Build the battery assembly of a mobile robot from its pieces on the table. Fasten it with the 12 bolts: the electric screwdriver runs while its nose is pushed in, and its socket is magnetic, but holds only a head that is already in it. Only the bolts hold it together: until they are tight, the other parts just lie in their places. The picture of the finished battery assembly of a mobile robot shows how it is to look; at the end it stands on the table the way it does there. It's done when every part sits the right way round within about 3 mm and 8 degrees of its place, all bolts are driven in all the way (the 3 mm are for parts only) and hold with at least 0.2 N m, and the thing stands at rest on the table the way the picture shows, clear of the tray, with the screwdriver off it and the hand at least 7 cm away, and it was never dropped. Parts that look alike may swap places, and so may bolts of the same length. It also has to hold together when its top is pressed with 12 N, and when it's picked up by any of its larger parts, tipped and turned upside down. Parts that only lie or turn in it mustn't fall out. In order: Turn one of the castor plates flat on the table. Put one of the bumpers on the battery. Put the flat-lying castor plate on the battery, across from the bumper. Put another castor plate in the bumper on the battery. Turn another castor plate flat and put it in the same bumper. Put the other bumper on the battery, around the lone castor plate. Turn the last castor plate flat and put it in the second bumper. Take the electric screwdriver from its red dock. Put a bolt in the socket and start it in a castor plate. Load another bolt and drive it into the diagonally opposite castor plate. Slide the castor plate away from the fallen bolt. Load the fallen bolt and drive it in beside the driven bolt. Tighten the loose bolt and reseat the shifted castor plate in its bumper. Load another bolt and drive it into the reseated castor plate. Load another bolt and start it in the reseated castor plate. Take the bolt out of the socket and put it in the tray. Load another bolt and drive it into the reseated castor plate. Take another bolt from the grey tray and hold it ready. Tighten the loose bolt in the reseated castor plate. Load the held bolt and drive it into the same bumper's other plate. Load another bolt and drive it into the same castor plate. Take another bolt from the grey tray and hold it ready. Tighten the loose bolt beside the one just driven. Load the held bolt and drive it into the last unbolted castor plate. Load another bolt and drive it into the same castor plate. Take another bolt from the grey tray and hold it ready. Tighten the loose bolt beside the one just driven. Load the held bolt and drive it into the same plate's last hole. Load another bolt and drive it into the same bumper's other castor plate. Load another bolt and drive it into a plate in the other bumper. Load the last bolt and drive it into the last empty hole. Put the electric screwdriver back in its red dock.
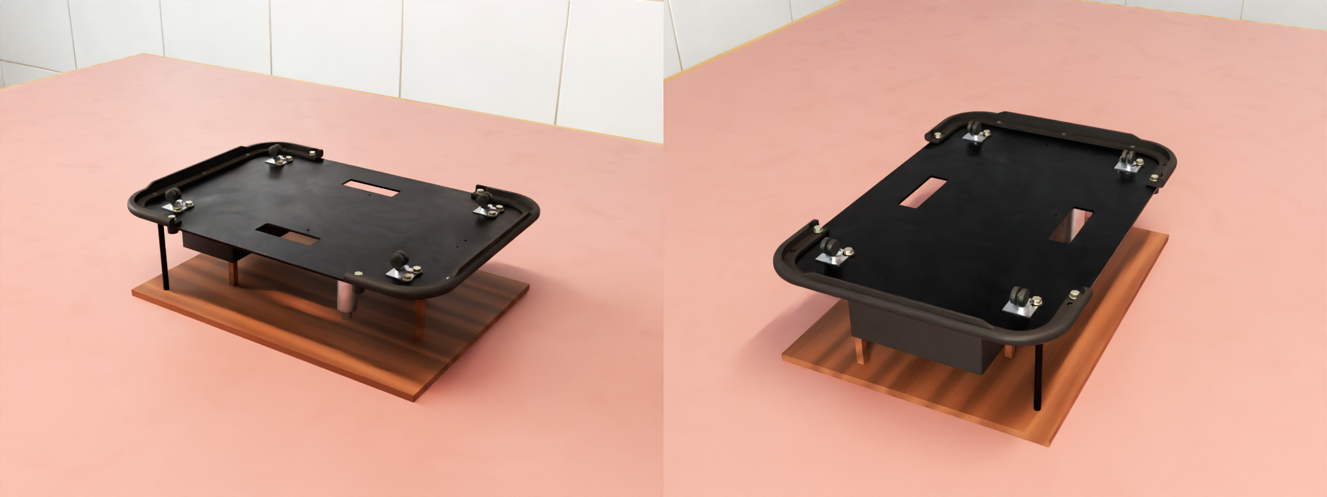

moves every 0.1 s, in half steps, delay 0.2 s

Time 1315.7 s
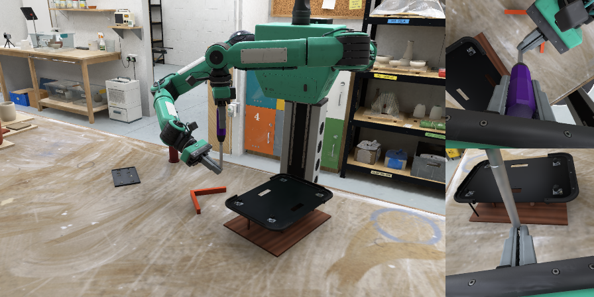C522 R499632521577545455450501414002e437592636 L500592522505600500493500600028e590531511

L502498501500532500500
L503498500500532500500
L504498498500532500500
L506498499500530500500
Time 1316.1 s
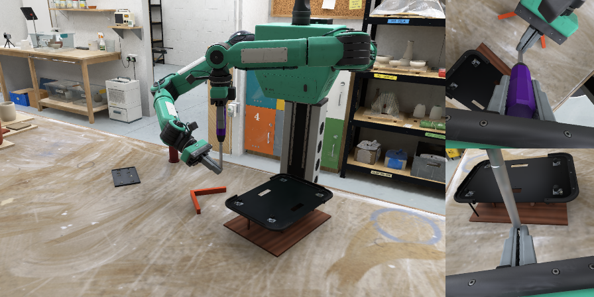C522 R499632521577546455450501414002e437592636 L500592521504600499517500599028e590531511

L503498502500530500500
hold
L503500502500492500500
L503500500500484500500
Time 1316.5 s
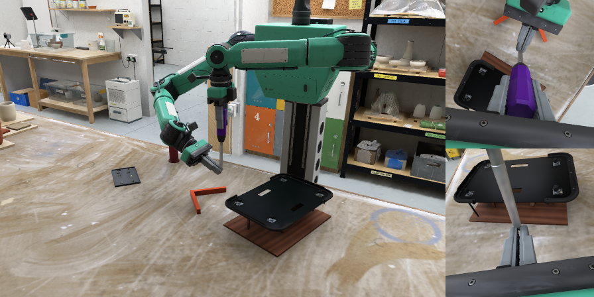C522 R499632521577546455450501414002e437592636 L500592521504600498539500592028e590532510

hold
hold
L503498502499498502500
hold
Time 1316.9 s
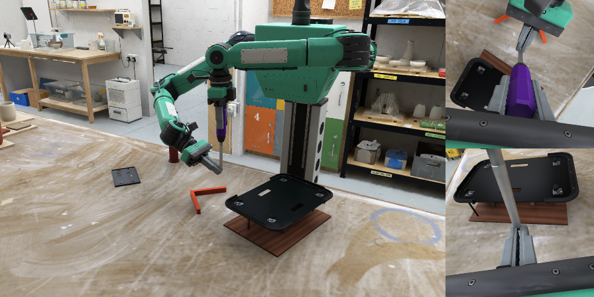C522 R499632521577546455450501414002e437592636 L500592521504600498532500595028e590532511

hold
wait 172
L503498500
L503496500
L504496498
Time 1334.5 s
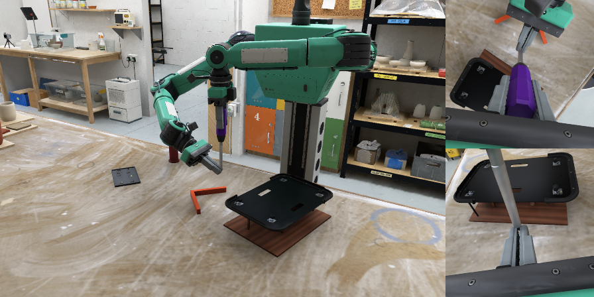C522 R499632521577546455450501414002e437592636 L500592521504600498531501595028e590532510

L504496498
hold
hold
L504498501500494500500
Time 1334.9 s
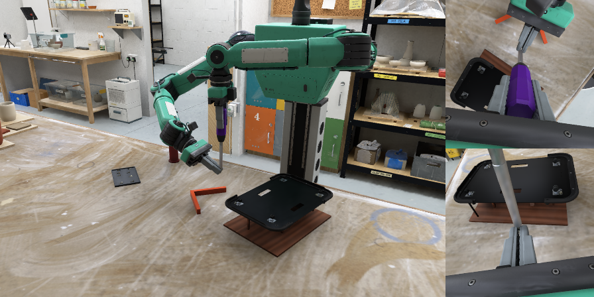C522 R499632521577545455450501414002e437592636 L500592521504600498531500595028e591532510

L505498504500480500500
L504500505500470500500
L501498506500468500500
L500498503500468500500
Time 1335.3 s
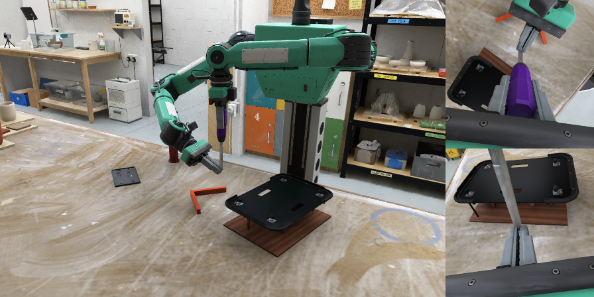C522 R499632521577545455450501414002e437592636 L500592521504600499525500597028e591532510

L502498501500470500500
L504498501502468501500
L506498502499468502500
L503498502499468502500
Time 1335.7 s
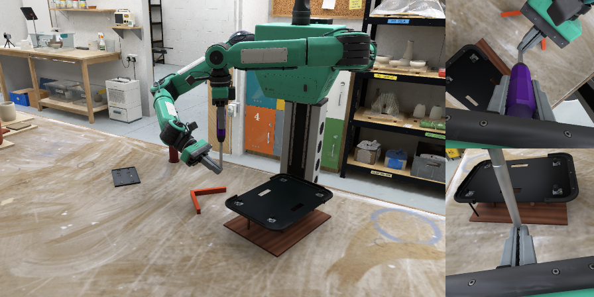C522 R499632521577545455450501414002e437592636 L500592521505600499501500600028e590531511

L500498503500468500500
L500498503500468500500
L500498500500468503500
L503498500500468503500
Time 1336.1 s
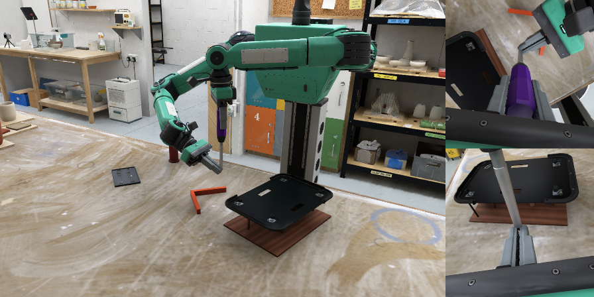C522 R499632521577545455450500414002e437592636 L500592521505600500477501597028e590531511

L503496502499468502500
L504496505499468502500
L502494504499468502500
L502494501502468501500
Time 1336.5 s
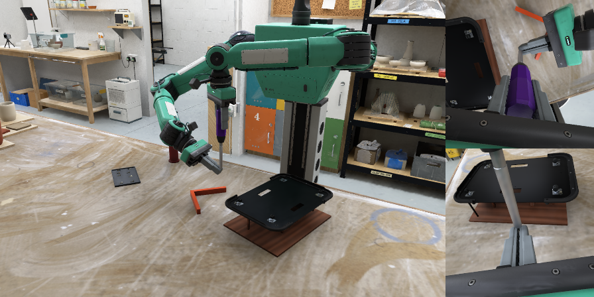C522 R499632521577545455450501414001e437592636 L500592521504600502454500589028e590531511

L503494500502468501500e498494503
L503496500500468500500
L503494502499468502500
hold
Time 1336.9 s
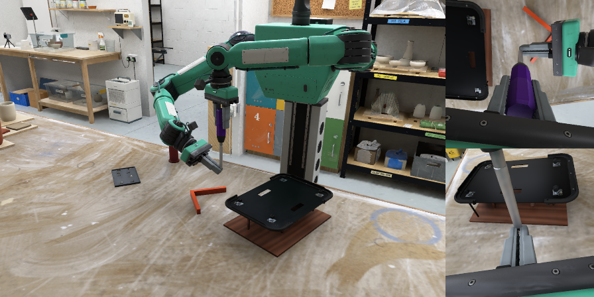C522 R499632521577545455450501414002e437592636 L500592522503600503434500575028e591530511

L502498501500506500500
L503498500500516500500
hold
hold
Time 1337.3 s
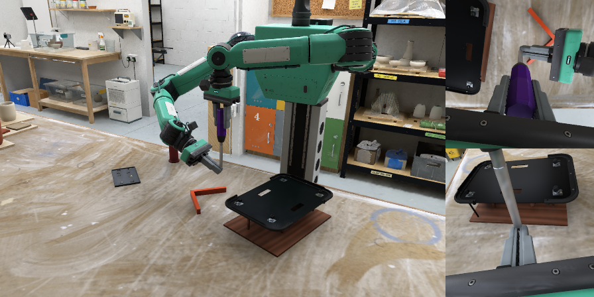C522 R499631521577545455450500414001e437592636 L500592522503600503426500567028e591529511

hold
L502496501
hold
hold
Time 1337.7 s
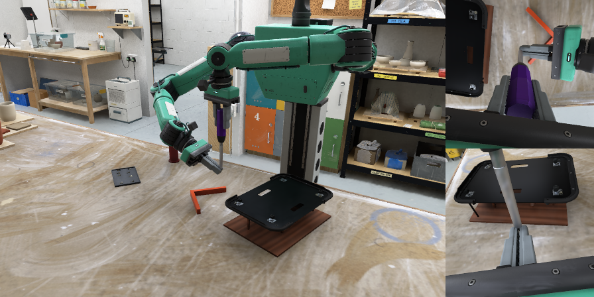C522 R499632521577545455450501414001e437592636 L500592522503600503428500570028e591529511

hold
hold
hold
hold
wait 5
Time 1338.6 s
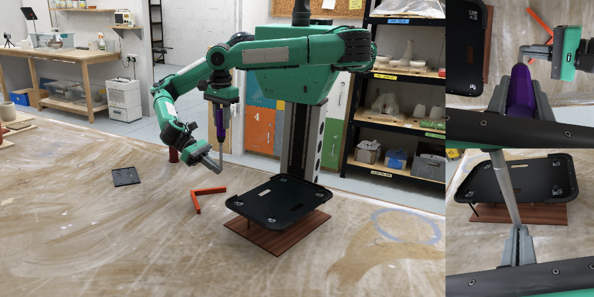C522 R499632521577545455450501414001e437592636 L500592522503600503428500570028e591529511

hold
hold
hold
hold
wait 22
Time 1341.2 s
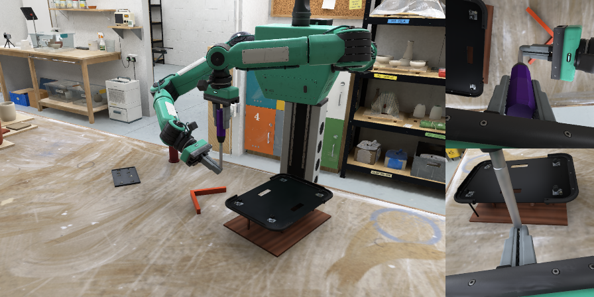C522 R499632521577545455450501414001e437592636 L500592522503600503428500570028e591529511

hold
hold
hold
hold
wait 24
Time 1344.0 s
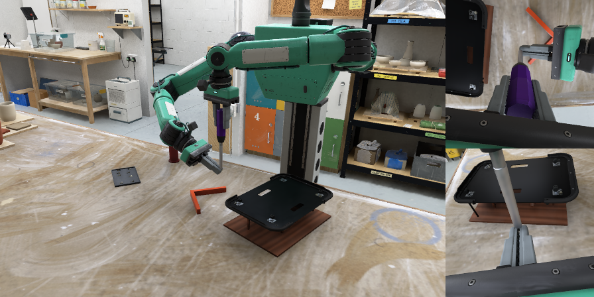C522 R499632521577545455450501414001e437592636 L500592522503600503428500570028e591529511

hold
hold
hold
hold
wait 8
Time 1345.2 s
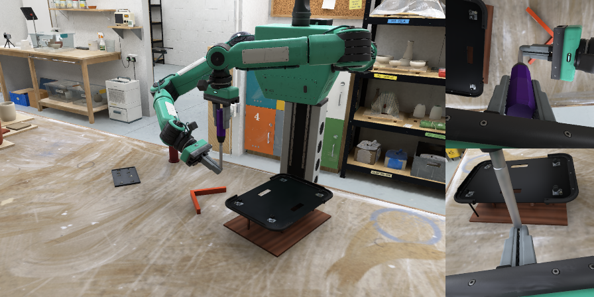C522 R499632521577545455450501414001e437592636 L500592522503600503428500570028e591529511

hold
hold
hold
hold
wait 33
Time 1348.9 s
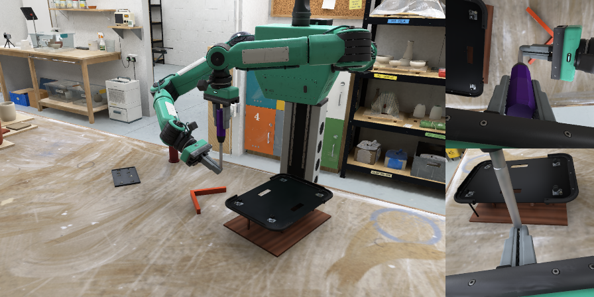C522 R499632521577545455450501414001e437592636 L500592522503600503428500570028e591529511

hold
hold
hold
hold
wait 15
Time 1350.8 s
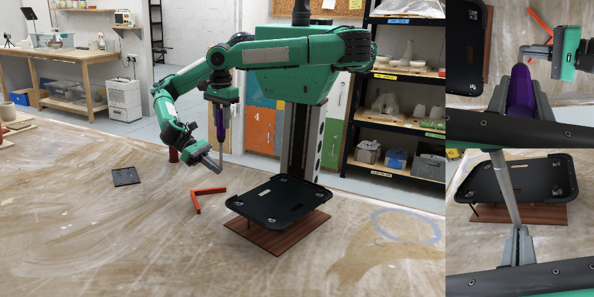C522 R499632521577545455450501414001e437592636 L500592522503600503428500570028e591529511

hold
hold
hold
hold
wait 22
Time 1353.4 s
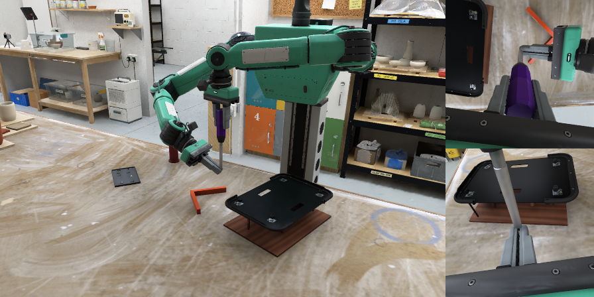C522 R499632521577545455450501414001e437592636 L500592522503600503428500570028e591529511

hold
hold
hold
hold
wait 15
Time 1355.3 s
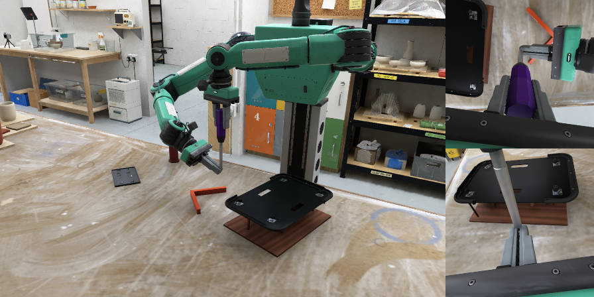C522 R499632521577545455450501414001e437592636 L500592522503600503428500570028e591529511

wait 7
R503498502499500502514
R503498502499500502509
R504498501500500500500
R503498500
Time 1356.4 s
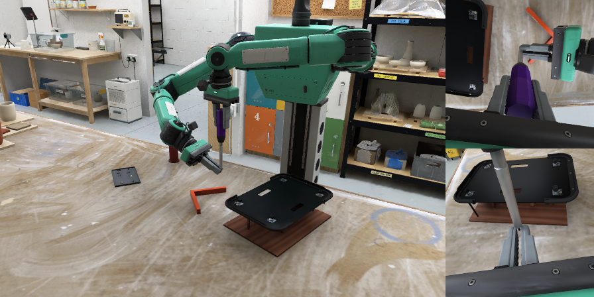C522 R499632521577545455450500414015e436592636 L500592522503600503428500570028e591529511

R502498501
R498496503 L504494501
R494494505 L506490499
R484494511502496504500 L508490489
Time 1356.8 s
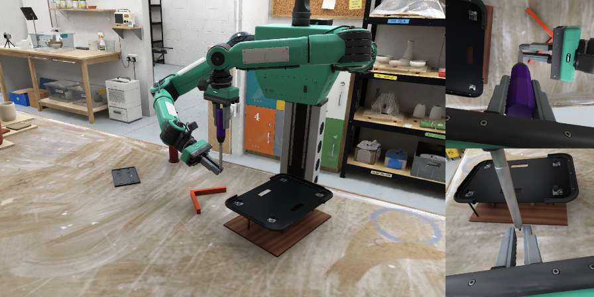C522 R499632521577545455450500414010e437592636 L500592522503600503428500570028e591529511

R474494518504494508503 L513492480
R458498526506490515500 L519494464
R445504537507486520496 L525496449
R429510545511482526500 L530502435
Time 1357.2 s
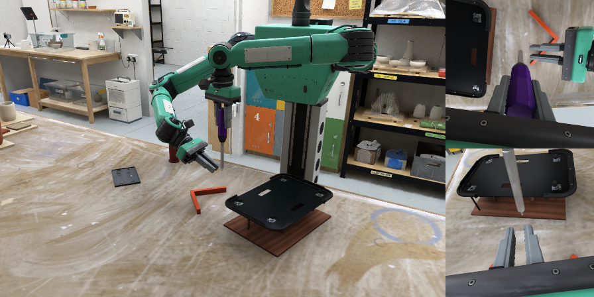C522 R494631524576549458452500412013e435590637 L501591518503600503429500570028e592529510

R419520552513478532500 L535506426
R412524559514476538500 L534512421
R404526563513474540500 L532516419
R404524563512472541500e485458504 L527514433
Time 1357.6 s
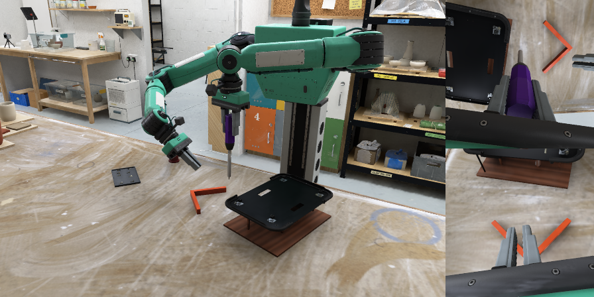C522 R477634534569567474466498406009e431583640 L507593504503600503428500570028e598530508

R402526562511472543500 L523512442
R406522557508472543500 L515512456
R405522554506472542500 L511510468
R403524557503472542500 L509506482
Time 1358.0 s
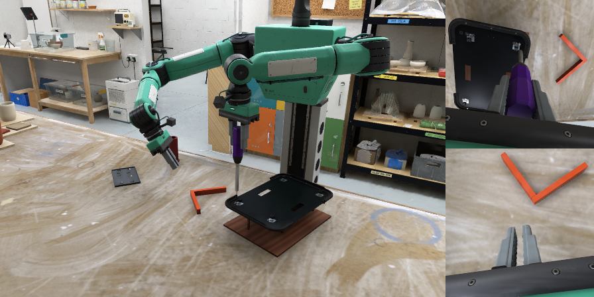C522 R456640547549587492485499401009e427574643 L513597489503600503428500570028e602534506

R400524558501474543500 L506504495
R398518557498474543500 L504500501
R398514554495474544500e491478536
R403514550493474542500
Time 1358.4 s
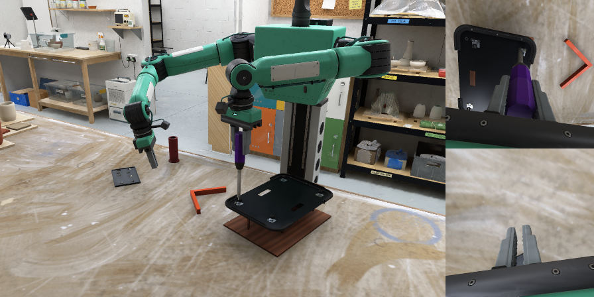C522 R434646559520598500506499400009e425569649 L514599486503600503428500570028e603536506

R412516545493474540500
R425518541494478535500
R439518535494482528500
R455516527495486521500
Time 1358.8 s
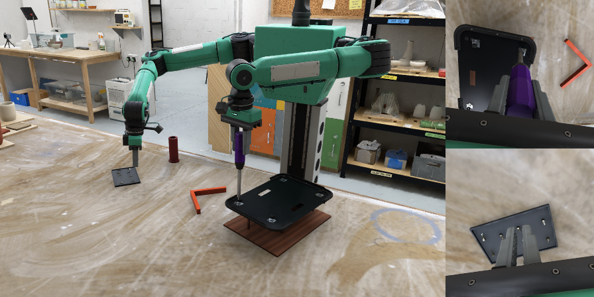C522 R413650569490599496526499403009e423565659 L514599486503600503428500570028e603536506

R466514519495490516500
R482510511497494510500
R495508506
hold
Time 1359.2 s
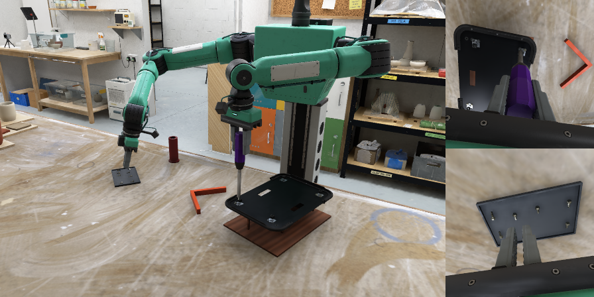C522 R403654575477597491535500406009e423565666 L514599486503600503428500570028e603536506

hold
hold
hold
hold
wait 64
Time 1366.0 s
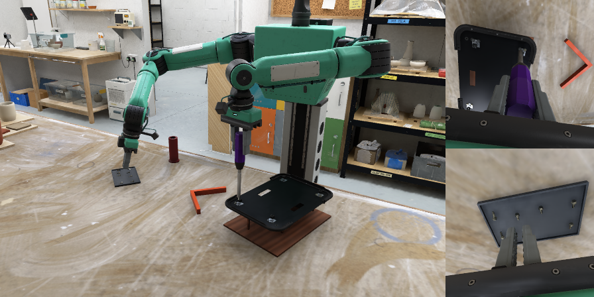C522 R403655575476597491535500406009e423565666 L514599486503600503428500570028e603536506

hold
hold
hold
hold
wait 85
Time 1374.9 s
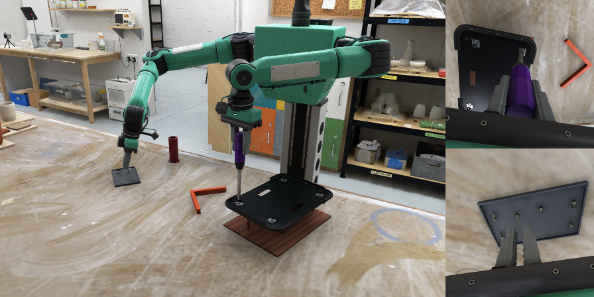C522 R403655575476597491535500406009e423565666 L514599486503600503428500570028e603536506

hold
hold
hold
hold
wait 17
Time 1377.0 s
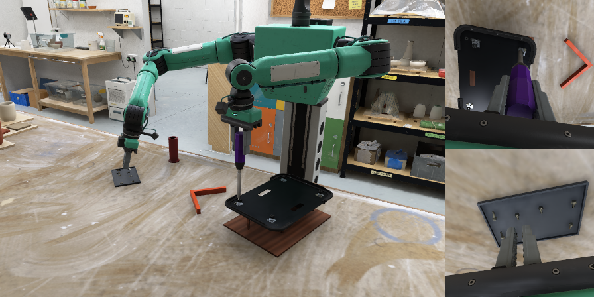C522 R403655575476597491535500406009e423565666 L514599486503600503428500570028e603536506

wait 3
R502498501
R502502501 L503500500
R503506502 L504502501
R503512502 L506508502
R503516502 L506510502
R504518501 L506510499
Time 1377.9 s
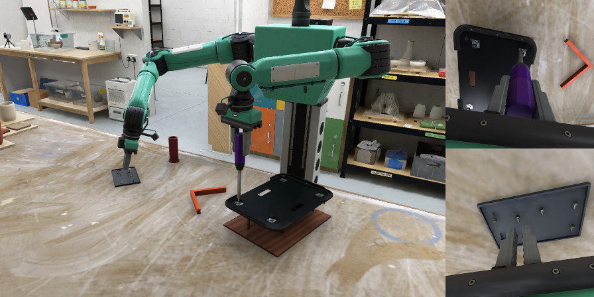C522 R403656575476597491535500406009e423566666 L514599485503600503428500570028e603536506

R503514500 L504508501
R503510500 L503504502
R502504501 L503500502
R500502500 L503500502
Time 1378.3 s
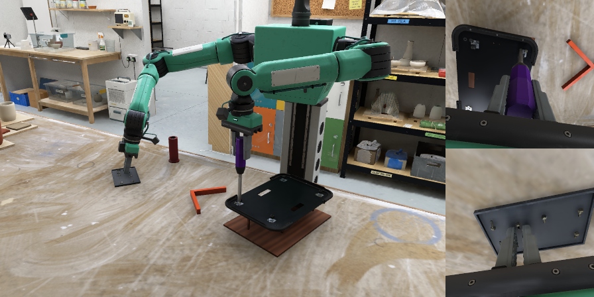C522 R403660575476597491535500406009e424567665 L514602485503600503428500570028e603537505

hold
L504500501
R500500500500500500497
L502498501
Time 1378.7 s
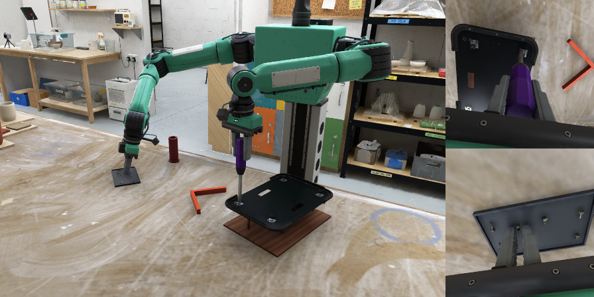C522 R403661575476597491535500406009e424568665 L514603486503600503428500570028e603538505

R501500498499500502497 L499498502
L502498501
L506498499
hold
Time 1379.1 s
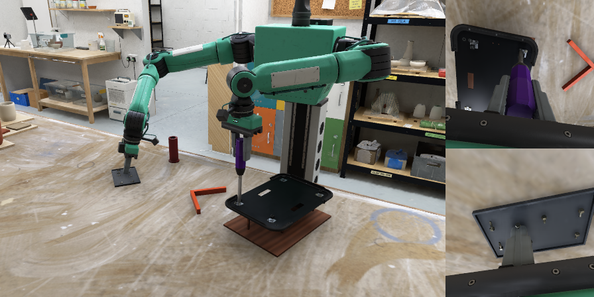C522 R403661575476597491535500406000e424568665 L514603486503600503428500570028e603538505

hold
L499496502
L496498502
L500498503498502499500
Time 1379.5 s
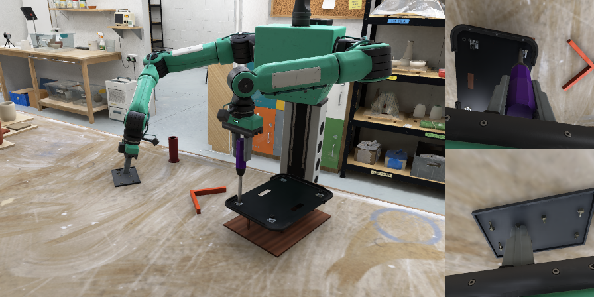C522 R403661575476597490535500406000e424568665 L514603485503600503428500570028e604538505

L507496500
L506496499500500500500
hold
L499498502
